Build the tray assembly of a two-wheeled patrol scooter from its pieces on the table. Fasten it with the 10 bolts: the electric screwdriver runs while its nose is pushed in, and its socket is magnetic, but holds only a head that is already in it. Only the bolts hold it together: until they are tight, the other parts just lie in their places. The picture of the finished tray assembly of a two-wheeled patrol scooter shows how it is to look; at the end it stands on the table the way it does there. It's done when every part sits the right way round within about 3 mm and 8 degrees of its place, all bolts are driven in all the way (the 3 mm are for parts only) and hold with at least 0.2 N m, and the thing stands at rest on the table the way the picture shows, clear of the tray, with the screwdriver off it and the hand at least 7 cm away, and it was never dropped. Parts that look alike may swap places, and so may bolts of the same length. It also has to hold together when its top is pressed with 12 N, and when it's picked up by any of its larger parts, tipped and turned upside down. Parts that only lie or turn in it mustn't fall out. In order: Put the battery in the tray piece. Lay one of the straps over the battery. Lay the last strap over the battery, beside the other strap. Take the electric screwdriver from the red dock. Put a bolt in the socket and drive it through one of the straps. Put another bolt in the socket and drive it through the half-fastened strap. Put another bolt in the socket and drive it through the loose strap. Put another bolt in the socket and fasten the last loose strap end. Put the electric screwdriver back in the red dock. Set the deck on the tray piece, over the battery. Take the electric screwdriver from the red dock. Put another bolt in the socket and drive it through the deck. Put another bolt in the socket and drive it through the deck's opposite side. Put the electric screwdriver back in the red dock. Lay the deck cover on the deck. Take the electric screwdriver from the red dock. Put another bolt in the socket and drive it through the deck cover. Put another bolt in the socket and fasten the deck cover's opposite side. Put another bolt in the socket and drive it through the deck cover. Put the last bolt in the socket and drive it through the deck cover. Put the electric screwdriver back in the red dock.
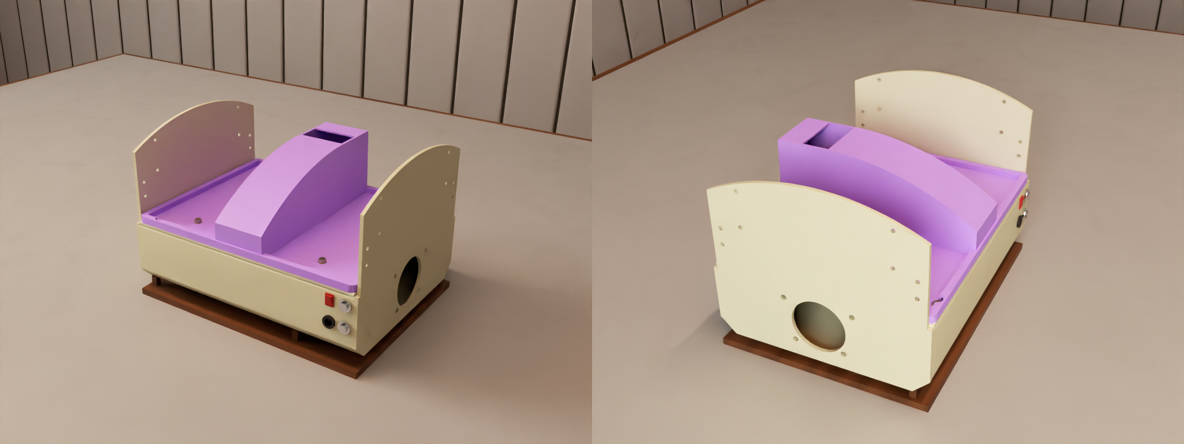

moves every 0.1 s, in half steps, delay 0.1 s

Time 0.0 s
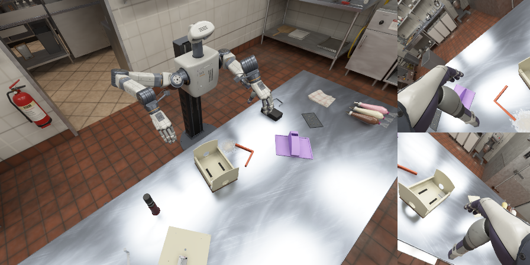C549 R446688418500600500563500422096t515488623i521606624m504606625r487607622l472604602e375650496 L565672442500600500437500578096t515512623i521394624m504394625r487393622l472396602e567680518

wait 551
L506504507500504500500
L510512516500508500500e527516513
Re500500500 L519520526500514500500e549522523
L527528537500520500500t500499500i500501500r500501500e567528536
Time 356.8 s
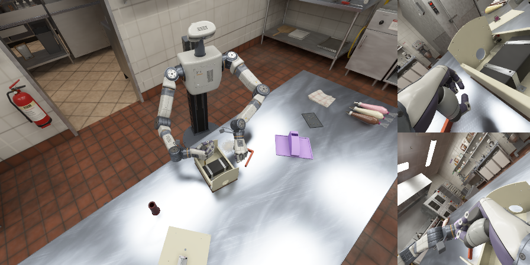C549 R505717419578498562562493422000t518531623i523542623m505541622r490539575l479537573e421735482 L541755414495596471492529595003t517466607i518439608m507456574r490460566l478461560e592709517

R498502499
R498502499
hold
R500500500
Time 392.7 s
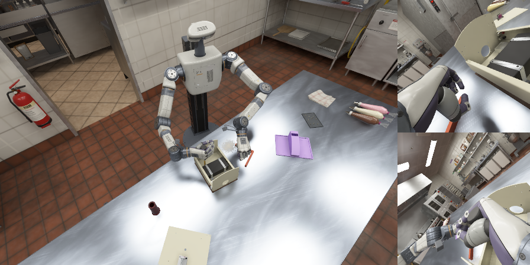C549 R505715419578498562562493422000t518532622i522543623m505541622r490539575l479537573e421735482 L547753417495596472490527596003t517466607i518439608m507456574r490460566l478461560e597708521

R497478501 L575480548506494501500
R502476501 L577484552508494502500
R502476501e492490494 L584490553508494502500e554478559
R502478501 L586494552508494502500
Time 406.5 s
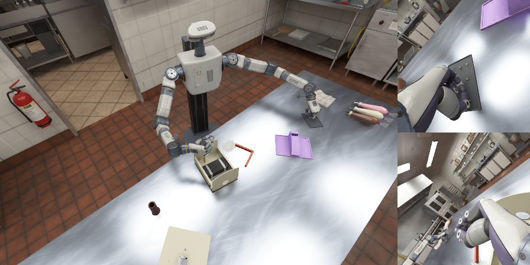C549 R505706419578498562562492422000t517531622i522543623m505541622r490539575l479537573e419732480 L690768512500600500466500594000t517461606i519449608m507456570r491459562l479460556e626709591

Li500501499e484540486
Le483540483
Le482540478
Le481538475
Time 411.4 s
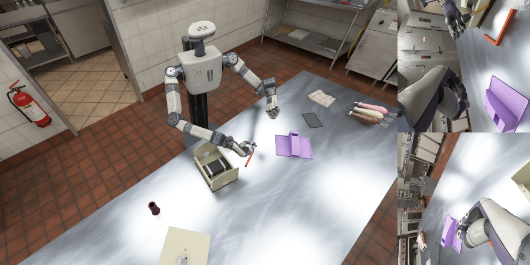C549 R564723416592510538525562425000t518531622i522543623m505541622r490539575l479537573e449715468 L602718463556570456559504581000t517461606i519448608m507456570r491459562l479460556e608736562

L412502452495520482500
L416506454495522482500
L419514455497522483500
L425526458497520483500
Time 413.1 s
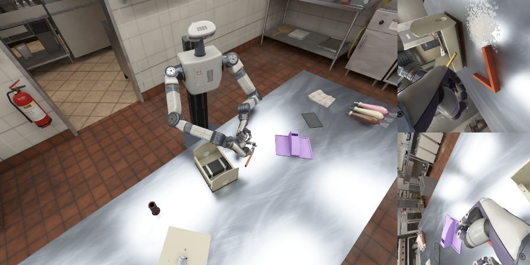C549 R564723415592510538524562425000t518531622i522543623m505541622r490539575l479537573e449715468 L563744440553545428584482551000t517461606i519448608m507456570r491459562l479460556e593745552

hold
hold
Rt500504500
hold
hold
hold
hold
Ri499498499
hold
Rt501505499
hold
hold
Rt501504499
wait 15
Ri498497499
hold
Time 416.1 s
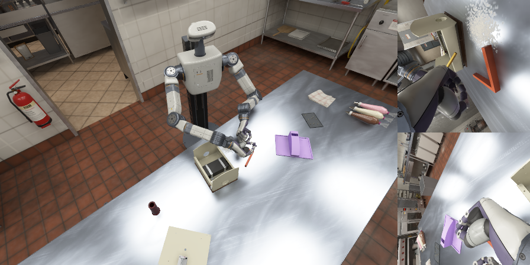C549 R564723415592510538524562425000t517531623i523543623m505541622r490539575l479537573e449715468 L563744440553545428584482551000t517461606i519448608m507456570r491459562l479460556e593745552

Rt501504499
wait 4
R500496500
R502488496497504501500
R509478491496508500500
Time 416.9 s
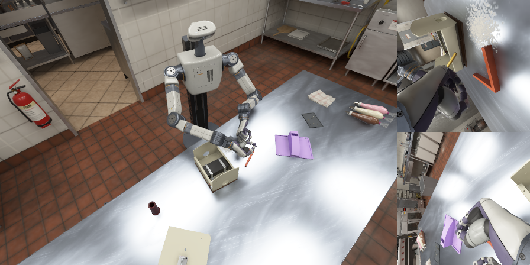C549 R564723415592510538524562425000t518532622i522544623m505541622r490539575l479537573e449715468 L563744440553545428584482551000t517461606i519448608m507456570r491459562l479460556e593745552

R518464480492514498500e509478491
R526452473486520496500
R528440473482526496500
R527434484480532495500
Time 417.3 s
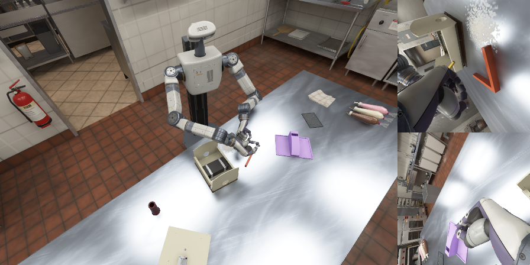C549 R567716411595510528518556419000t518532622i522544623m505541622r490539575l479537573e451712467 L563744440553545428584482551000t517461606i519448608m507456570r491459562l479460556e593745552

R524434500478534494500e504482495 L499500502
R520440518477534493500
R515448534477534492500
R511458547477534492500
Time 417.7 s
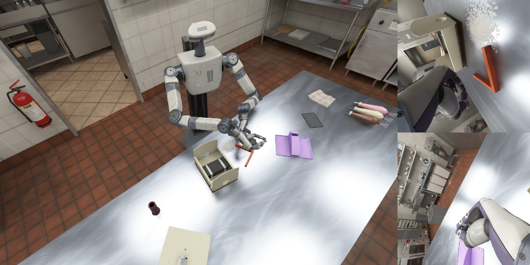C549 R573701410600507500497540408000t518532622i522543623m505541622r490539575l479537573e454712467 L562744440553545428584482551000t517461606i519448608m507456570r491459562l479460556e593746552

R507472552481530493500
R502484547486526493500e526546530
R501500536491518496500
R501510527495512497500
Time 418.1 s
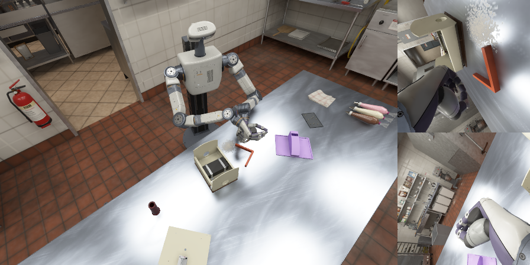C549 R574696418598501481482529406000t518532622i522543623m505541622r490539575l479537573e458720472 L563744440553545428584482551000t517461606i519448608m507456570r491459562l479460556e593745552

R499516515
R502514510t500503499
R500510504
R499506502
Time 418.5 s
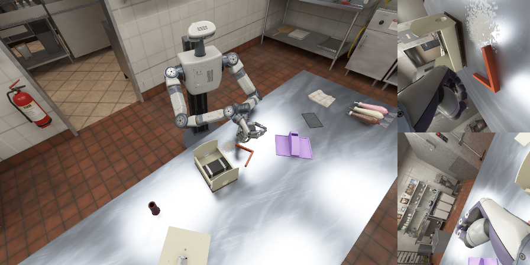C549 R574698422597499476477526406000t517531622i522543623m505541622r490539575l479537573e460725475 L563744440553545428584482551000t517461606i519448608m507456570r491459562l479460556e593745552

R499502502t500504500i500497499 L500498500
hold
hold
R500498500
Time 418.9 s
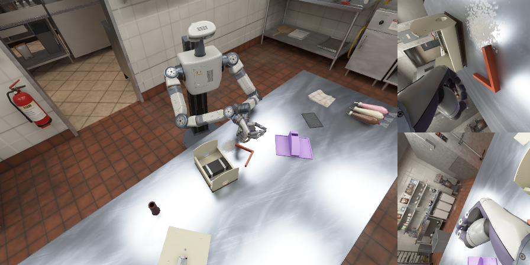C549 R574699423597499476477526406000t517531623i523543623m505541622r490539575l479537573e460725475 L563744440553545428584482551000t517461606i519448608m507456570r491459562l479460556e593745552

hold
Rt501504499
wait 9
Ri498497498
hold
hold
Ri500498499
hold
hold
hold
hold
hold
hold
R500502500
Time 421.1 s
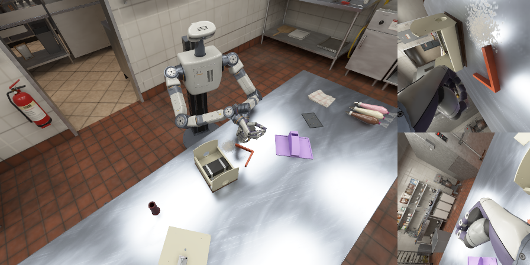C549 R574699422597499476477526406000t517531623i522542623m505541622r490539575l479537573e460725475 L563744440553545428584482551000t517461606i519448608m507456570r491459562l479460556e593745552

hold
R502502501
R502502501t501505499
R500502500
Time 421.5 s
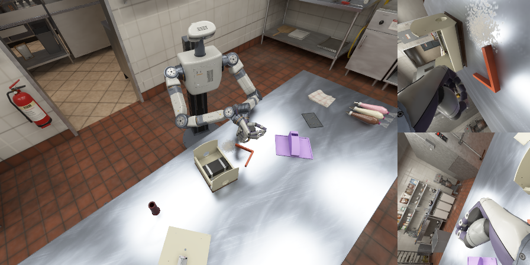C549 R574700422597499476477526406000t517531623i522542623m505541622r490539575l479537573e460726475 L563744440553545428584482551000t517461606i519448608m507456570r491459562l479460556e593745552

R498502499
hold
R499500502
hold
hold
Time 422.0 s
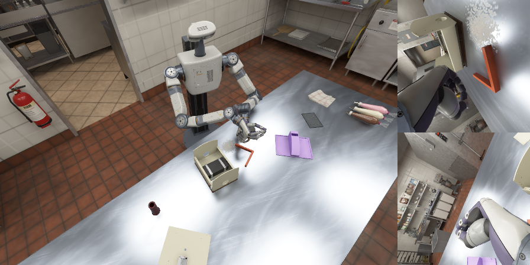C549 R574701422597499476477526406000t517531622i522542623m505541622r490539575l479537573e460726476 L563744440553545428584482551000t517461606i519448608m507456570r491459562l479460556e593745552

R501500503
Re496496498
R499500502
hold
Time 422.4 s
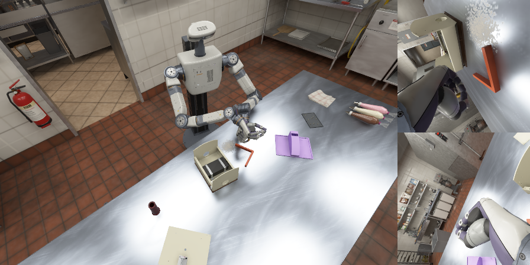C549 R574701423597499476477526406000t517531622i522542623m505541622r490539575l479537573e460726476 L563744440553545428584482551000t518461606i519448608m507456570r491459562l479460556e593745552

R499500502
R501502503
hold
R502500501
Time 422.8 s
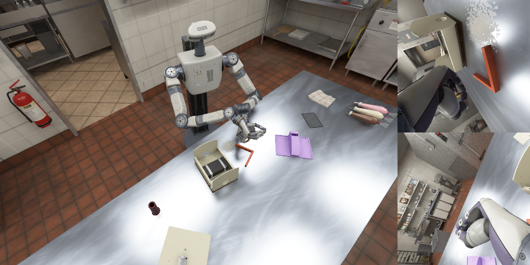C549 R574701423597499476477526406000t517531622i522542623m505541622r490539575l479537573e460726476 L563744440553545428584482551000t518461606i519448608m507456570r491459562l479460556e593745552

R502500501
R499500502
hold
R499500502500500500500
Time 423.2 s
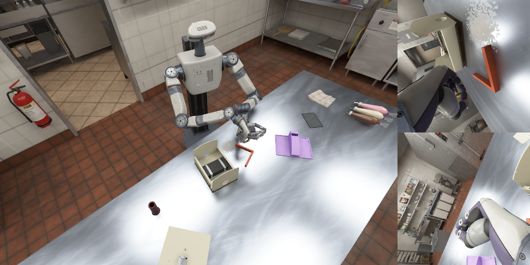C549 R575702423597499476477526406000t517531622i522542623m505541622r490539575l479537573e460726476 L563744440553545428584482551000t518461606i519448608m507456570r491459562l479460556e593745552

hold
hold
hold
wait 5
R498498499
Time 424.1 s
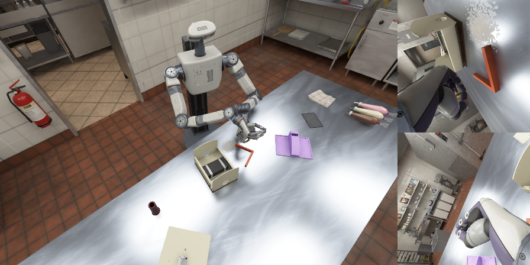C549 R575702423597499476477526406000t517531622i522542623m505541622r490539575l479537573e460726476 L563744440553545428584482551000t518461606i519448608m507456570r491459562l479460556e593745552

R498496499
R498494499
R499490497
R499488497t502505499
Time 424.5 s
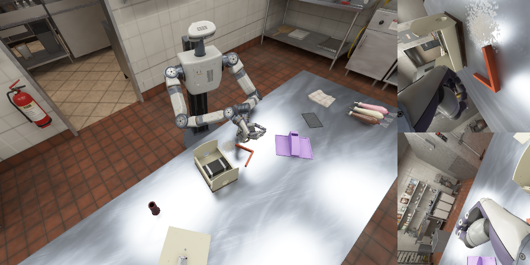C549 R574701423597498476477527406000t517531622i522542623m505541622r490539575l479537573e460726476 L563744440553545428584482551000t517461606i519448608m507456570r491459562l479460556e593745552

R499490497
R499492497
R499492497t501505499 Lt500499500
hold
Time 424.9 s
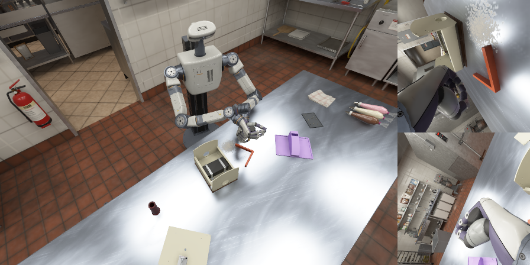C549 R574699422597498476477527406000t518531622i522543623m505541622r490539575l479537573e460725475 L563744440553545428584482551000t517461606i519449607m507456570r491459562l479460556e593745552

R500496500
hold
hold
Lt500499499
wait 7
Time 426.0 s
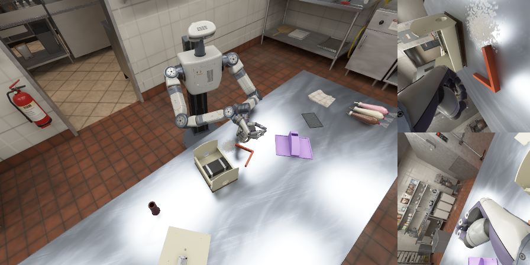C549 R574699422597498476477526406000t518531622i522543623m505541622r490539575l479537573e460725475 L563744440553545428584482551000t517460606i519449607m507456570r491459562l479460556e593745552

hold
hold
hold
hold
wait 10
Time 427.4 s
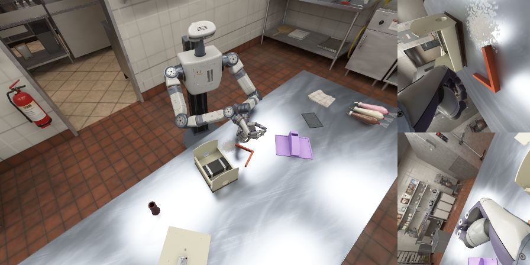C549 R574699422597498476477526406000t518531622i522543623m505541622r490539575l479537573e460725475 L563744440553545428584482551000t517460606i519449607m507456570r491459562l479460556e593745552

hold
hold
hold
hold
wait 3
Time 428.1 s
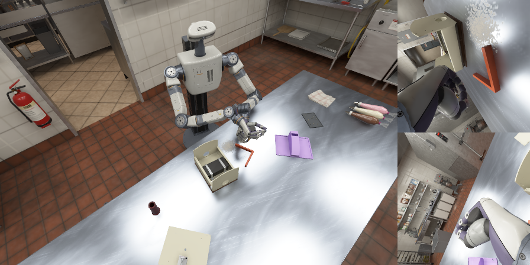C549 R574699422597498476477526406000t518531622i522543623m505541622r490539575l479537573e460725475 L563744440553545428584482551000t517460606i519449607m507456570r491459562l479460556e593745552

hold
hold
hold
hold
hold
hold
Rt500505499
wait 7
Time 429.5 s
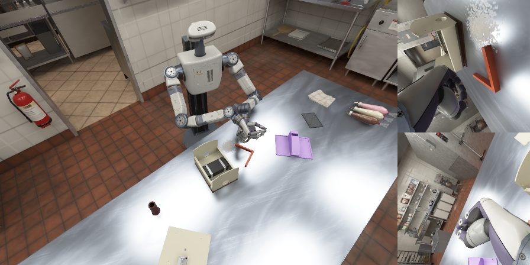C549 R574699422597498476477526406000t517531622i522543623m505541622r490539575l479537573e460725475 L563744440553545428584482551000t517460606i519449607m507456570r491459562l479460556e593745552

Rt501505499
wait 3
R500496500 L499500502t500498499i500502499
R501494498 L497500505t501496498i501504498m500500498r499500498l500499499
R499490497 L496500509t501495498i501505498l500500498
R493486492499498502500 L494500513501498503500t500498499i500501499m499500500r500500499l500500499
R482482487497496501500 L492500512504494506500t500503500i499494500m499500502r500500502l500501502
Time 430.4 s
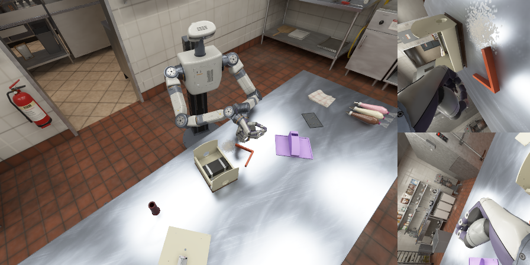C549 R574697421597498477478526406000t517531622i522543623m505541622r490539575l479537573e460724475 L562744442553546429584482551000t518460606i520450607m507456569r490459561l479460555e593746553

R470484479496492500500 L491500509509490513500t500507501i499490501r500501505l500501504
R457488473493488501500e445486481 L493498506512486521500i499491501m500500502
R443494466491484500500 L499496497518480528500m500500502r500500502
R434500462488482501500e415478480 L501496487521474534500m500500502r500500501l501500501
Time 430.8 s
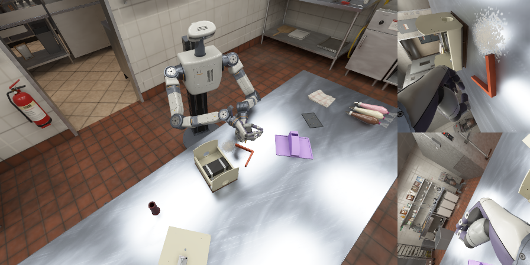C549 R567695417599497483484522404000t517531622i522543623m505541622r490539575l479537573e453723472 L561744444552557437581488557003t518466607i518440608m506456571r490460565l478461559e591747552

R425502458488480501500 L505494480524468538500m500500502
R418504457488478501500e402458483 L504496478525466541500m500500502
R419506460487478500500t502505499e407448485 L506496478525464541500
R419506460487480500500 L506498478525464541500e481476451
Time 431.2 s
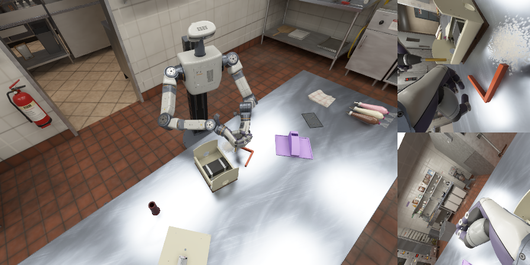C549 R551696408600496498499513401000t517531622i522543623m505541622r490539575l479537573e434717469 L561745440544581461568499574004t518467607i518439608m506457573r490460566l479461559e583746542

R422506459487480500500 L508498477524462538500e499466455
R422504459486480502500 L511496476523460535500e509458458
R423502457486480502500 L510498478523460535500e513456462
R427500459488480501500 L510498478523458535500e512458466
